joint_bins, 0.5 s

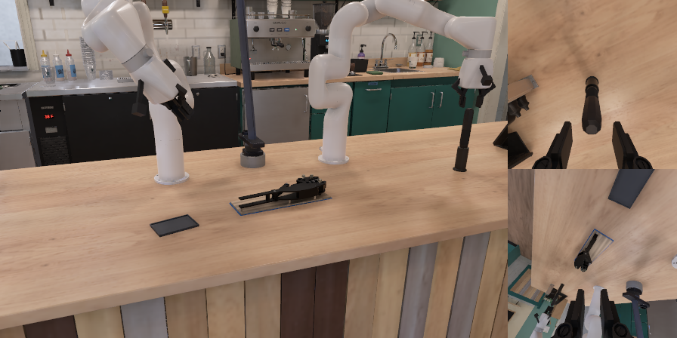R joints 44 -23 -54 120 17 84 44, 430 -329 1079, -8 59 -80, -82 -49 -29, 19. L joints -8 -1 -47 112 -1 69 102, 333 717 1023, 0 0 -100, -40 -92 0, 48. Camera 1464 -474 1268, -90 29 -32, 31 95 -1

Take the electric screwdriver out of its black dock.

128 128 128 128 128 128 128 53 125 138 127 147 137 103 122 139
